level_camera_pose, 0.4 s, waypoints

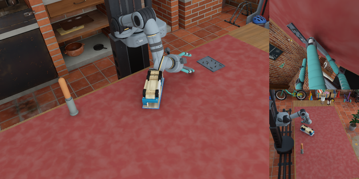R 209 861 1254, 56 52 64, -34 85 -40, 93. Base. Camera 906, -8 63 77, 99 13 0
R552715563556552564466585460093 B500500500

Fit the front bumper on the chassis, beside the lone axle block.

R552716564557550565467586462086
